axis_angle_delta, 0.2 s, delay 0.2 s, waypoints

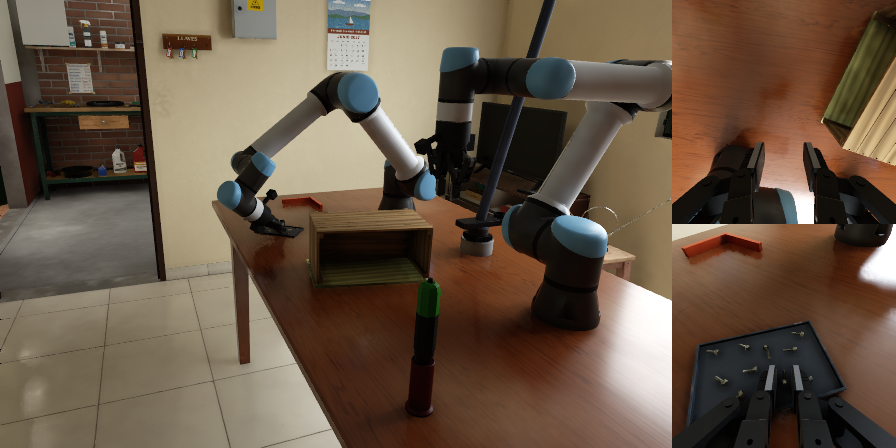R 557 -347 27, -66 -47 -59, -58 81 0, 15. L 330 281 302, -1 0 -100, 15 -99 0, 39. Camera 963 1176 561, -36 -88 -31, -93 37 2

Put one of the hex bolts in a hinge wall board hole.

right position: 0.0 0.0 -0.2; rotation: 0.43 -0.30 0.85 0.3; gripper: 1.2
left position: 0.0 -0.1 0.0; rotation: -0.53 -0.06 -0.84 0.9
